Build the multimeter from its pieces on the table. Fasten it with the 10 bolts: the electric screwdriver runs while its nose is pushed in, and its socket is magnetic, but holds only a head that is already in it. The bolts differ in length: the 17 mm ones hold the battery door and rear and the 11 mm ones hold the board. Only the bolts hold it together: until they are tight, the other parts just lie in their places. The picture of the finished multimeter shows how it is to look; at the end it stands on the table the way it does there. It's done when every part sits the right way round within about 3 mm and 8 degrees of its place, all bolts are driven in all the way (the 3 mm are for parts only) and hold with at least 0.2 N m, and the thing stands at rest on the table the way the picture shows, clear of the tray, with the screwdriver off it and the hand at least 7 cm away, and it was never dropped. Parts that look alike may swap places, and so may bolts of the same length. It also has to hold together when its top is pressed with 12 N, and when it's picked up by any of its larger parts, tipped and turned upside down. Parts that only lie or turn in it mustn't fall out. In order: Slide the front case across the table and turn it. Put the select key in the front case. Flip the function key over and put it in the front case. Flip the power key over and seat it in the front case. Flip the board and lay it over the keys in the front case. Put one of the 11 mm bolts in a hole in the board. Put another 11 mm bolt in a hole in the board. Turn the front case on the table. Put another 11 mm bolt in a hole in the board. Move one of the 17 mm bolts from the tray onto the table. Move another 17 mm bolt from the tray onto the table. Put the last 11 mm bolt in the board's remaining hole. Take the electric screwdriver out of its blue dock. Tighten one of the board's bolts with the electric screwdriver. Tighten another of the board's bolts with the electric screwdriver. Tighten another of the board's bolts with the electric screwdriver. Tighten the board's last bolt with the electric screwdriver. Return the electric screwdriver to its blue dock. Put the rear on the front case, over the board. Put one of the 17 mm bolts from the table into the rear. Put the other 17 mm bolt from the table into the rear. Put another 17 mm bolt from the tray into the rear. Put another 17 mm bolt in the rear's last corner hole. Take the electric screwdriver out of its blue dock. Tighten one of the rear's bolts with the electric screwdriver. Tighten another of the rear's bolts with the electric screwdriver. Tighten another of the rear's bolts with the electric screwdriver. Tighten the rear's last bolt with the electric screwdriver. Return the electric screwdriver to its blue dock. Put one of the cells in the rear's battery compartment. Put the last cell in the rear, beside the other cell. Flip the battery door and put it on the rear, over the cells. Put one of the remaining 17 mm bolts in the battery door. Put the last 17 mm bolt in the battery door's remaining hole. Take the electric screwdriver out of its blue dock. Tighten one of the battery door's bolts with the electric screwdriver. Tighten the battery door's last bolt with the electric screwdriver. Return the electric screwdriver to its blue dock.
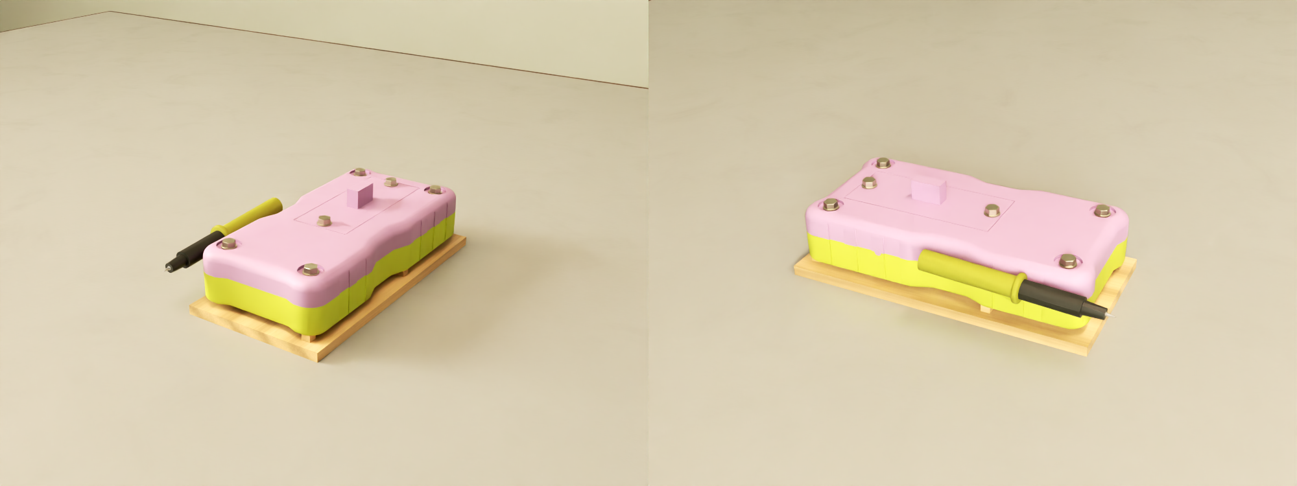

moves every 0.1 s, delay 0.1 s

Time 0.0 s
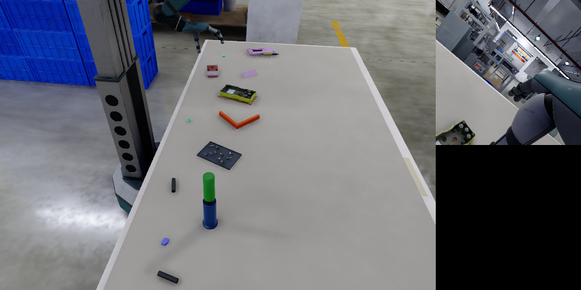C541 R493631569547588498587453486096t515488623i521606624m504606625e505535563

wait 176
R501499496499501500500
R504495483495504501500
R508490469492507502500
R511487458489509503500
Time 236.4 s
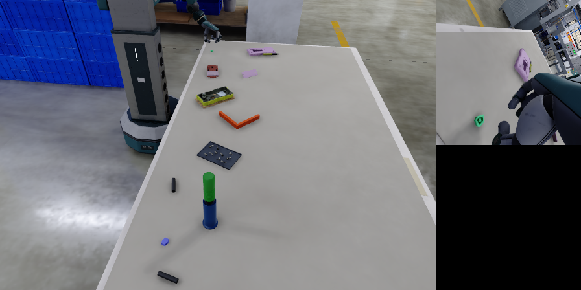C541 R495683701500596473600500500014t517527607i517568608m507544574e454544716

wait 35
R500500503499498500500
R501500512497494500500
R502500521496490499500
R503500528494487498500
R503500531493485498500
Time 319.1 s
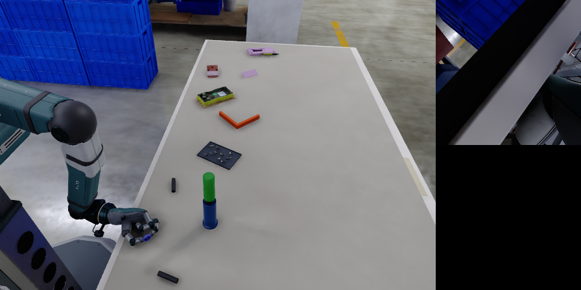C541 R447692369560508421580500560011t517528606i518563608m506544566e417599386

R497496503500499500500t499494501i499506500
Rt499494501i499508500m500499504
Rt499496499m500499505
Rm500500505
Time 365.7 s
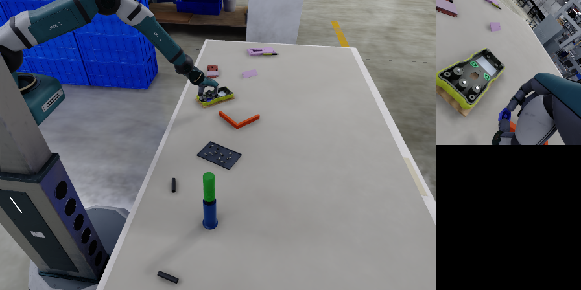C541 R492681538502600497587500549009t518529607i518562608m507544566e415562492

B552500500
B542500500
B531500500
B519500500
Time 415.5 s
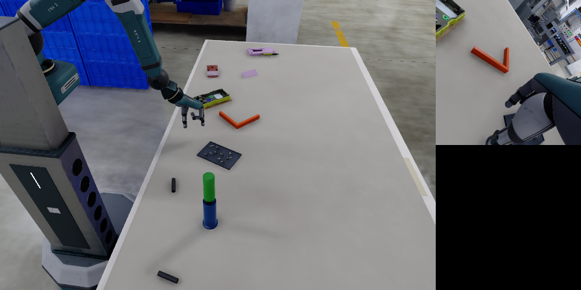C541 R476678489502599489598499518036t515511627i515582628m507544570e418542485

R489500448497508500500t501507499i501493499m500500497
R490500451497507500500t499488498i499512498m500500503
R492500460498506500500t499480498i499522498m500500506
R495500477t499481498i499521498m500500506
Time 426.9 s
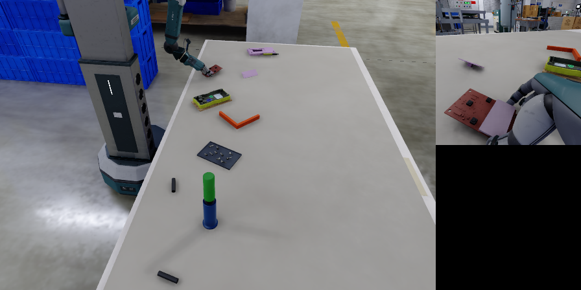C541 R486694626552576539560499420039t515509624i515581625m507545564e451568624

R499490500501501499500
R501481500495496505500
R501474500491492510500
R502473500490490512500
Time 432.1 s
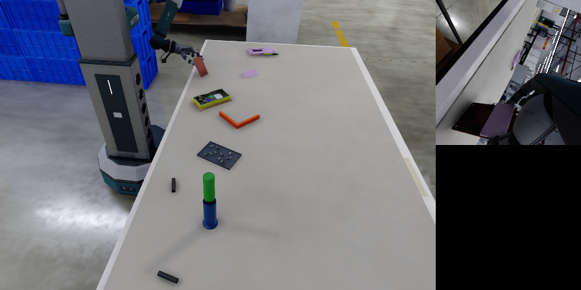C541 R474679632570538440565500576039t514509624i515581625m507545564e455574640

hold
hold
hold
R500500501502501502500t502506500
R500501504506502507500
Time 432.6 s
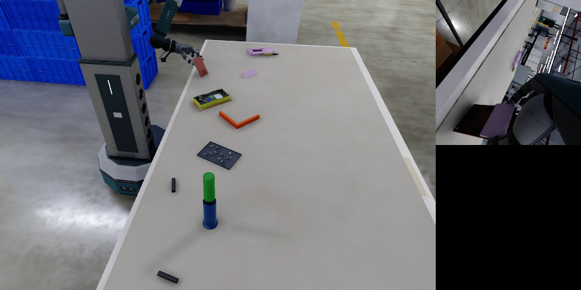C541 R474679632569540440565500576038t514509624i515581625m507545564e454573640

R500501505509503509500
R502501505510504510500
R502501504510504510500t500507500
R503500504511505509500
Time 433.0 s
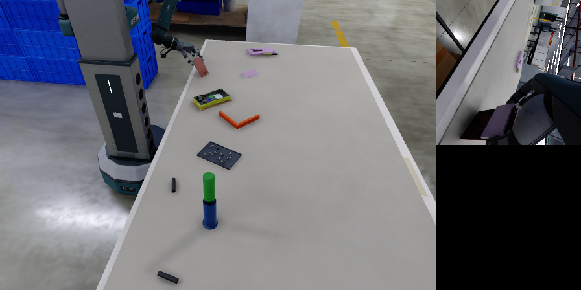C541 R474680634562554443568499573039t515509625i515581625m507545564e453565641

R503500505511505509500
R503500505510506509500t500506500
R503500504510506510500
R503500504509506510500
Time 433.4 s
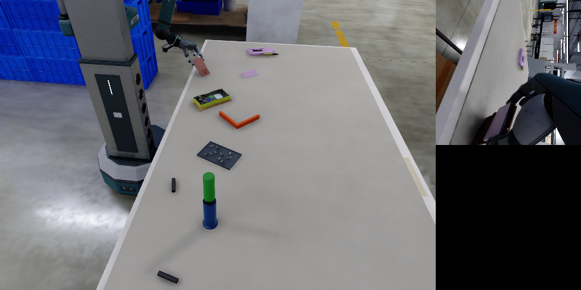C541 R474681636549571449574497567038t515510625i515581625m507545564e449557641

R503501504509506509500t500507499i500493499
R503501504509507509500
R505501504510508508500
R506501503510509506500i501493500
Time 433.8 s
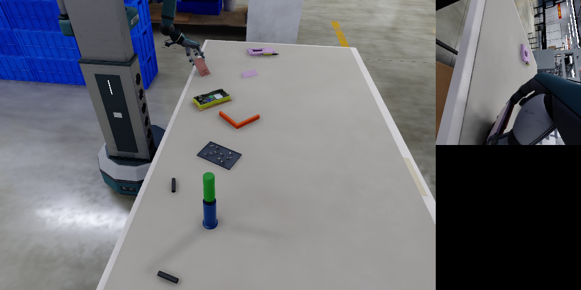C541 R475682638536581454580499560035t515512624i515578625m507545564e446550642

R507501502510509505500
R508501502510510504500
R508501502510510504500
R508501502510510504500
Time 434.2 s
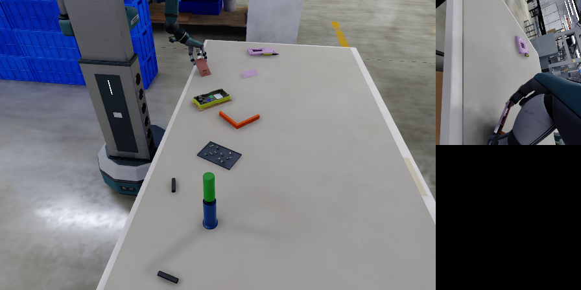C541 R478683639523590464588497547035t515511624i515578625m507545564e444546641

R508502502510510504500
R508502502510510503500
R508502502509510503500t501507500
R508502502509511503500
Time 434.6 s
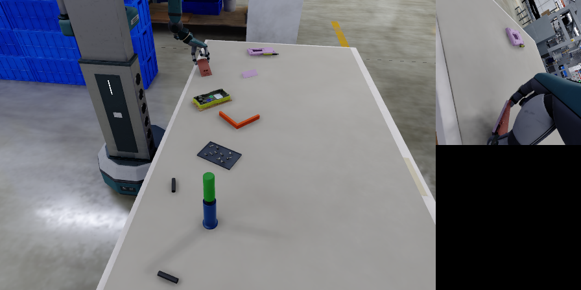C541 R481684640513596474594496533036t515511624i515579626m507545564e444545641

R507502502509511503500
R507501502509511503500
R507501502509511503500
R508502501509511503500
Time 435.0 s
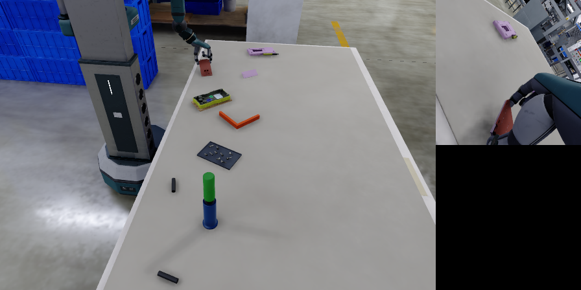C541 R483685641506599485598497517036t515511624i515579626m507545564e444545640

R508502501509511503500
R507502500508511502500
R507502499508511500500
R506502497508512498500
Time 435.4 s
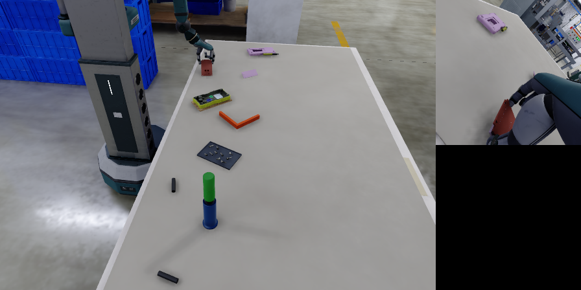C541 R486686642501600497600499501036t515511624i515579626m507545564e444546640

R507502496508512497500
R507502495508512497500
R506503496508512497500
R506503496508512497500
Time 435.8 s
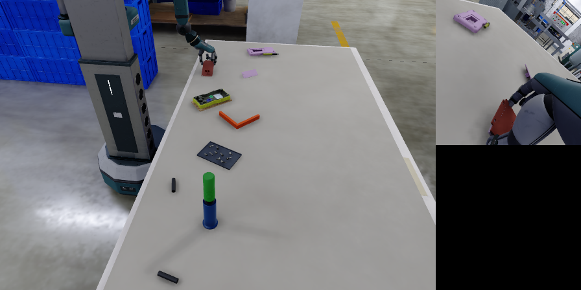C541 R489686641505600507599496486036t515511624i515579626m507545564e445548638

R506502496508512497500
R507502496508511497500
R507503496508511497500
R506503496509512497500
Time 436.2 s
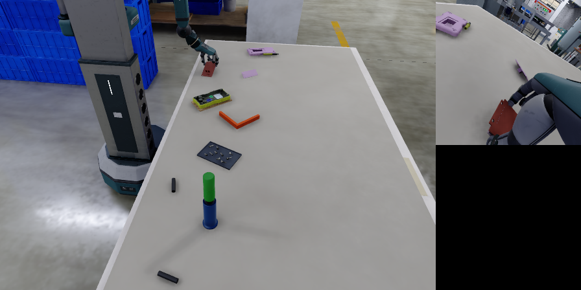C541 R492687640511598518595495469036t515510624i515579626m507545564e446550637

R506502496509512497500
R506502496509511497500
R506503496509511497500
R506503496509511497500
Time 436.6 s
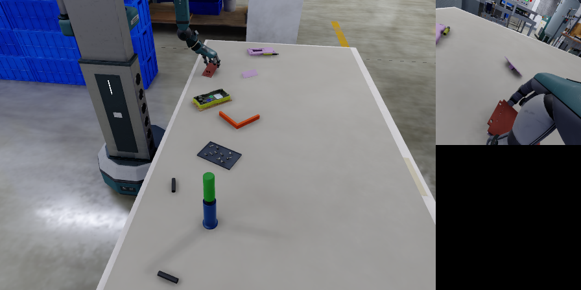C541 R495689638520594529587497451036t515510624i515579626m507545564e448553635

R506503495509511496500
R505504495508510495500
R504505495508510494500
R503506495508510493500
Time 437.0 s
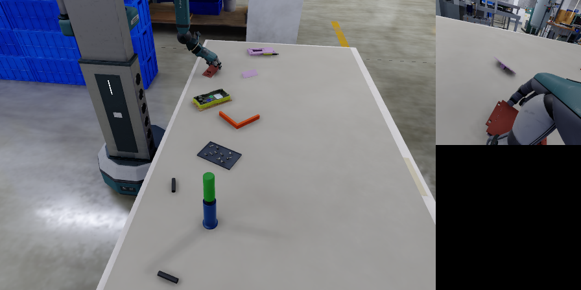C541 R498690637529589536580499440036t515510624i515579626m507545564e449557634

R502507495508510493500
R502507495508509492500
R503507496508508492500
R502507496508508493500
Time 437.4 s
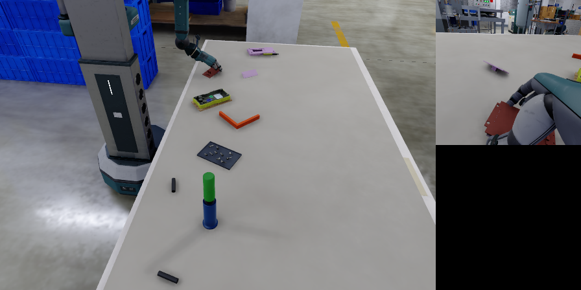C541 R500692635543580542571499430036t515510624i515579626m507545564e451564632

R502505497506505495500
hold
Rt500508500
R499500500500500500500
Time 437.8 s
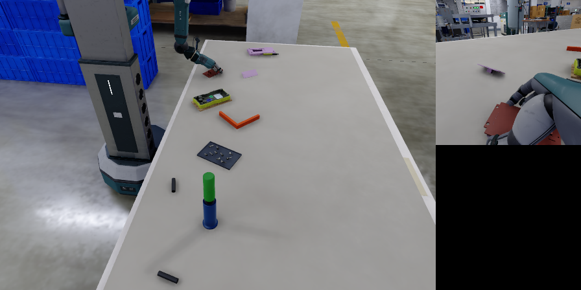C541 R501694634551574544565500424036t515510624i515579626m507545564e453569631

hold
R500500500t500506500i501495500
Rt500502500i500498500
Rt500499500i500501500
Rt500497500i500503500
Rt500495500i500505500
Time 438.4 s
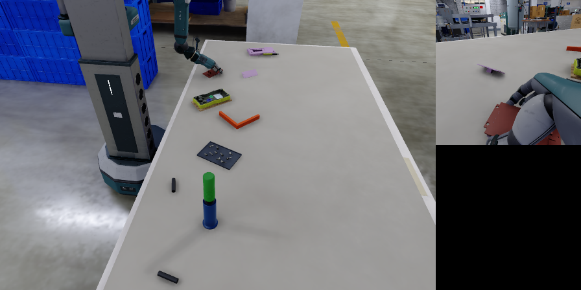C541 R501694634551574544565500424038t515510625i515580626m507545564e453569631

Rt500492500i500510500m500499504
Rt500496500i500507500m500500506
Rt500499500m500500506
Rm500500505
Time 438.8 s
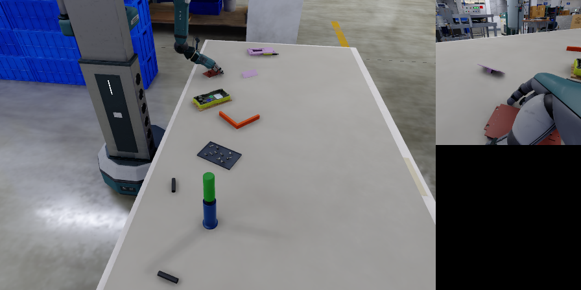C541 R501694634552574544565500424048t515503625i515589626m507544568e453569631

Rt500501500m500499504
R500499500t500496500i500505500
R499491500
R498481499t500494500i500506500
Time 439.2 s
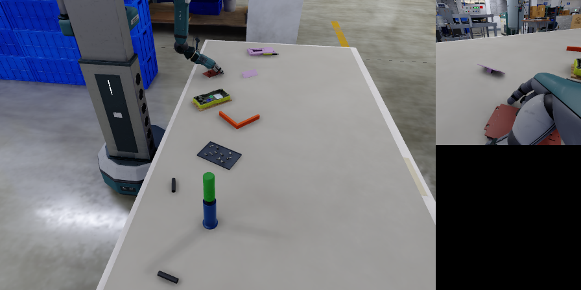C541 R501694634551574544565500424048t515504625i515589626m507543573e453569631

R491478492498501500500
R483480485497501501500
R480486484497502501500
R483492486497502501500
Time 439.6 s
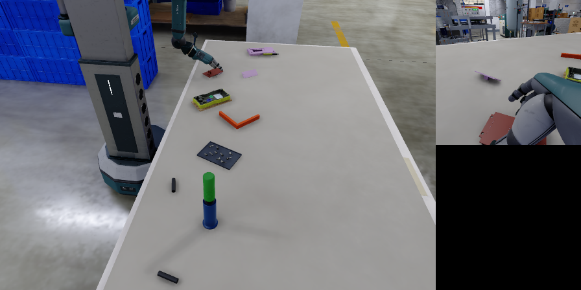C541 R497686631552575542564498424058t515497625i515597626m507543574e450561629

R490497491
hold
hold
hold
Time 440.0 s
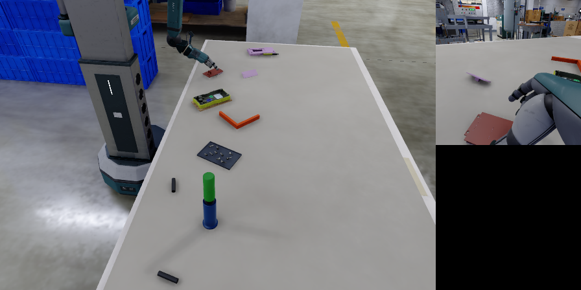C541 R492684627552576539563497423058t515497625i515597626m507543574e449558626

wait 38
R500498500
R500491500
R500485500
R500482500
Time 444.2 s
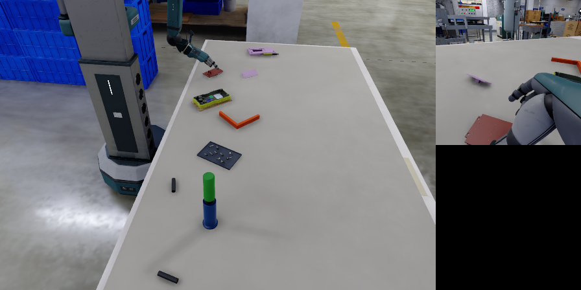C541 R492682627552576539563497422058t515497625i515597626m507543574e448557627

R500484500
R500490500
hold
hold
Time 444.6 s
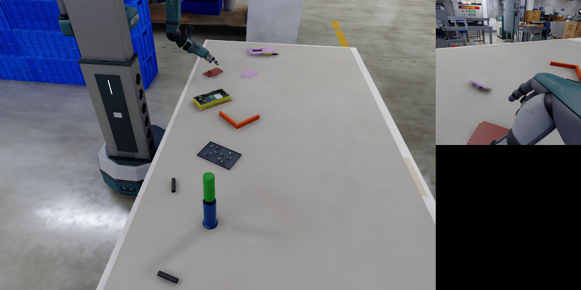C541 R492676627552576539563497422058t515497625i515597626m507543574e445551627

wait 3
Rt500498500i500503500
Rt500494499i500506499
Rt500492499i500507498
Ri500505498
Rt500497499
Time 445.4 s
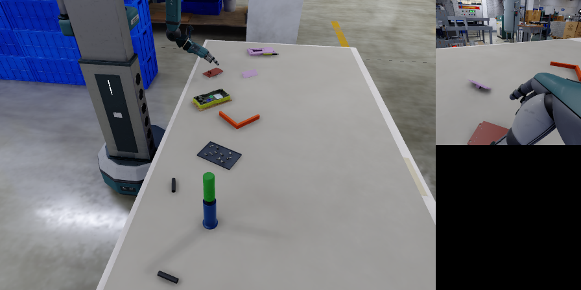C541 R492676627552576539563497422067t515491624i515602625m507543574e445551627

hold
hold
Rt500499500
hold
R500500502500499500500t500510501i500495500
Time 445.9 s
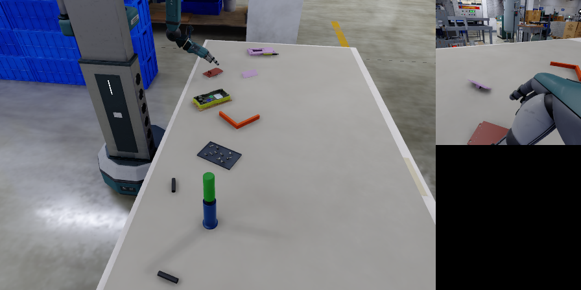C541 R492676627552576539563497422070t515488623i515601625m507543574e445551627

R502500513498495501500t500515501i500489500
R505500526495490502500t500513501
R507499537493486503500t500510496i500495497
R507499543493484504500t500511489i500492486
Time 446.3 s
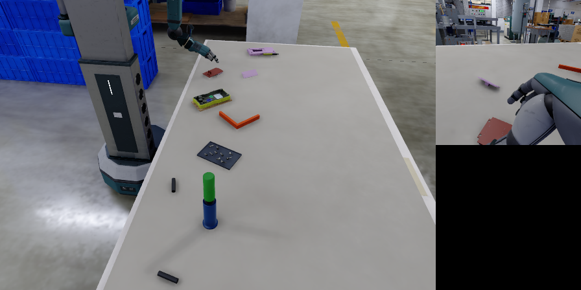C541 R494676634546579540570495429049t515502624i515590626m507543574e446550630

R507499546492483504500t501512483i501489482
R507499547492482504500t501509486i501490486
R507499547492482503500t501511492i502490494
R507499547492483503500t501510497i502490499
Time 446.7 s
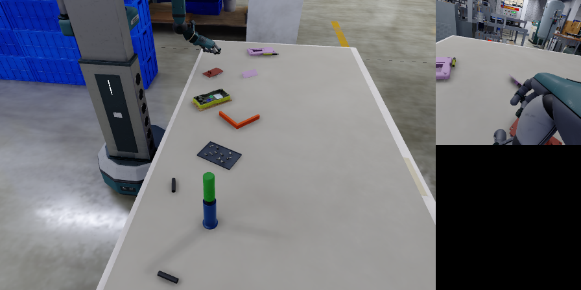C541 R496676652532586540586492449028t516517608i516577608m507543574e445547641

R507499547492483503500t501511499i501488500
R507499548492483502500i500495500
R507499549492482502500t500505500i500495500
R507498549492482502500t500505500i500496500
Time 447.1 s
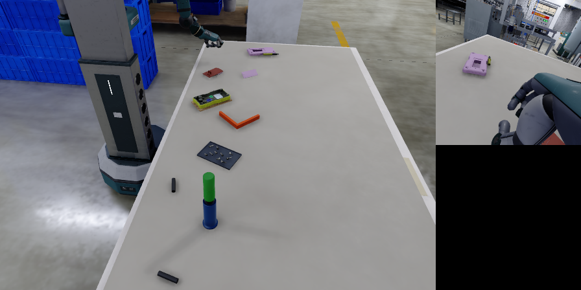C541 R499676671519592536596491473011t517529606i517565608m507543574e443546652

R507498549492483502500t500497499i501495498
R507499549492483501500t500505497i502489495m500500497
R506499550492483501500t501512494i503485492
R506499551492482501500m500500497
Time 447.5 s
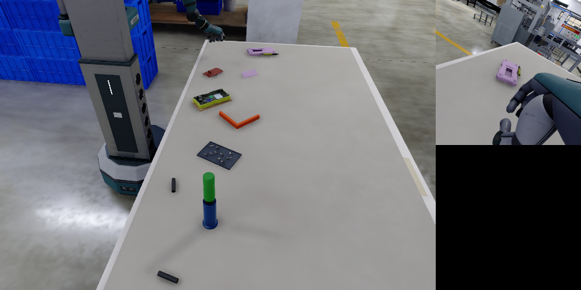C541 R502676690509596527600491499002t517532604i519556604m507543572e441546663

R506499552492482500500t500497503i498509505m499500502
R506500552492483500500
R506500553492483500500m500500502
R506500553492483500500m500501501
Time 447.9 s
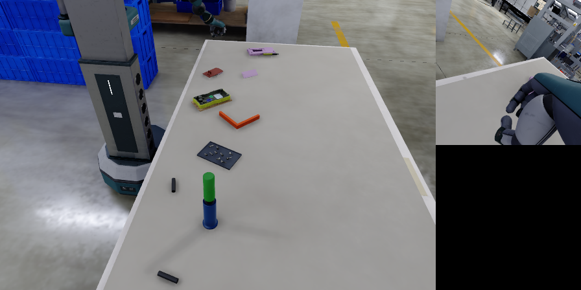C541 R504676708503598518597493521001t518535605i518558607m506543573e439548673

R506499554492482499500
R506500553492483499500m500500501
R505499551492484499500
R504499545493486499500
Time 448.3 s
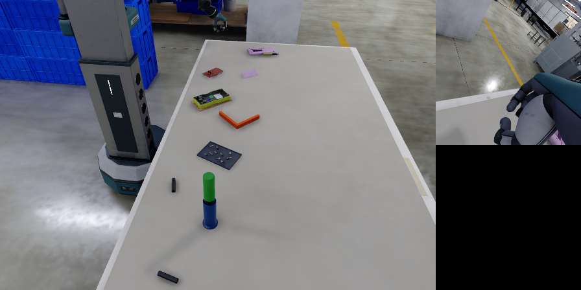C541 R508676732500600505588498548005t517532606i518562608m506543574e437555682

R502499528496491499500
R500500511
hold
hold
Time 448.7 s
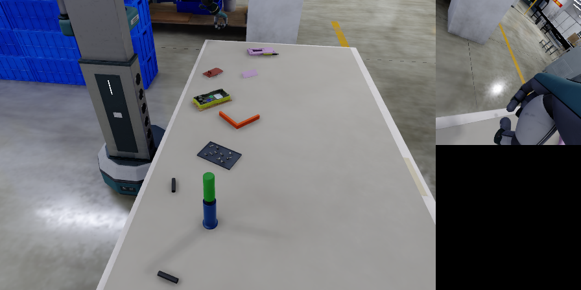C541 R509676741500600499582500558005t517532606i518562608m506543574e437560687

hold
B498500500
R500499500 B491500500
B482500500
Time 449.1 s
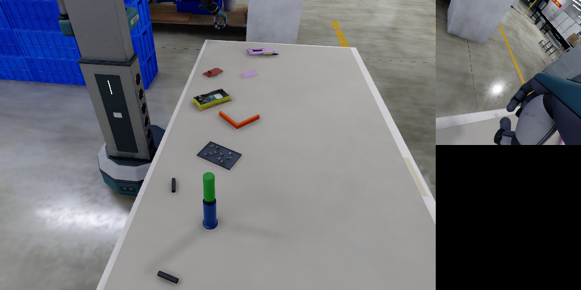C541 R508676741500600500582500558005t517532606i518562608m506543574e437560687

B472500500
B464500500
B455500500
B448500500
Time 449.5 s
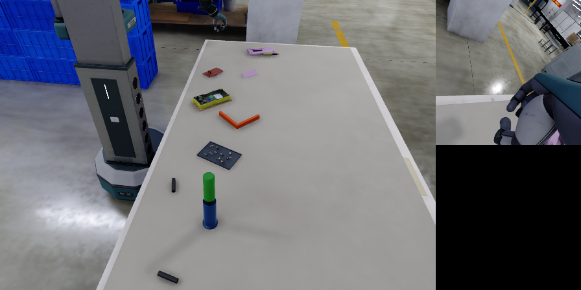C541 R507676729500600500582500557005t517532606i518562608m506543574e435560677

B442500500
B437500500
B432500500
B429500500
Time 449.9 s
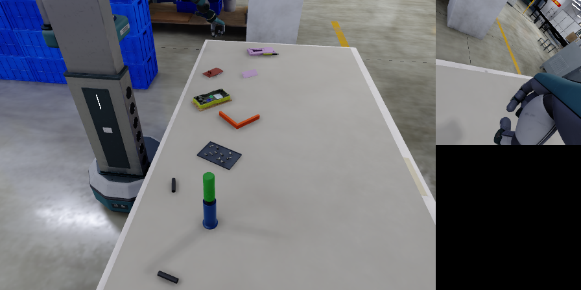C541 R503676704500600500582500557005t517532606i518562608m506543574e432560654

B427500500
B427500500
B427500501
R500500500 B429500501
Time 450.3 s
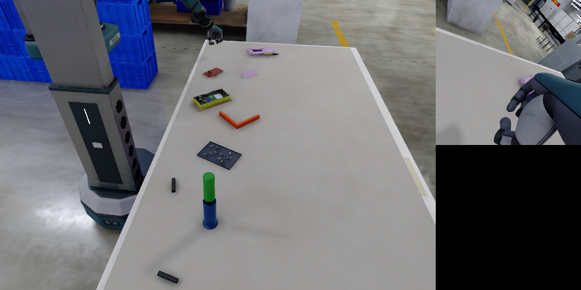C541 R499676678501600500582500557005t517532606i518562608m506543574e427560624

B432500500
B436500500
B442500500
B448500500
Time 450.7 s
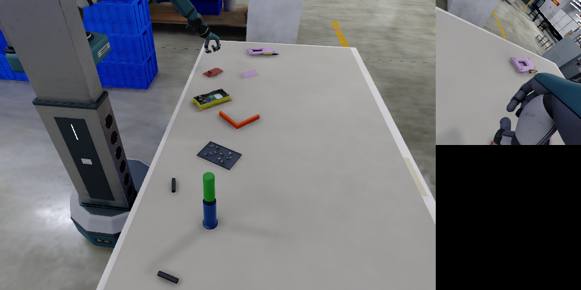C541 R494676647501600500582500558005t517532606i518562608m506543574e423560596

B456500500
B463500500
B472500500
B481500500
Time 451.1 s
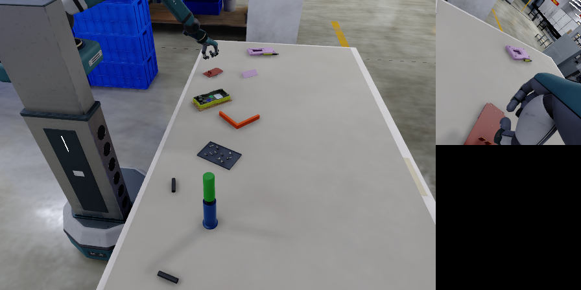C541 R492676630501600500582500558005t517532606i518562608m506543574e420560577

B491500500
hold
hold
hold
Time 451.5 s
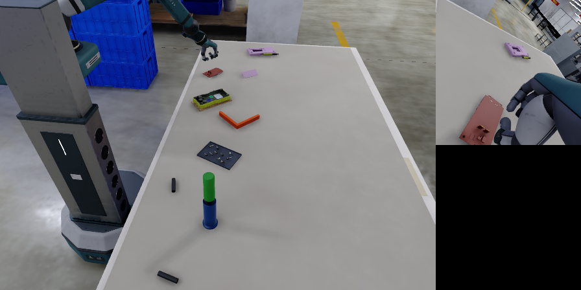C541 R491676626501600500582500558005t517532606i518562608m506543574e419560572

hold
hold
hold
hold
